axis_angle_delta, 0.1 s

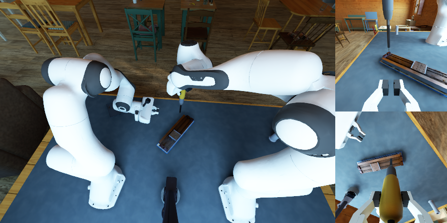R 488 -25 316, 0 1 -100, 68 -74 0, 34. L 477 132 119, 0 -99 -15, -100 0 0, 9. Camera -87 7 904, 58 5 -81, 9 -100 0

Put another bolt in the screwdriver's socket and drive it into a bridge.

right position: 0.2 -4.9 -1.5; rotation: -0.92 -0.02 -0.39 0.5; gripper: 0.0
left position: 0.0 0.0 0.0; gripper: 0.9
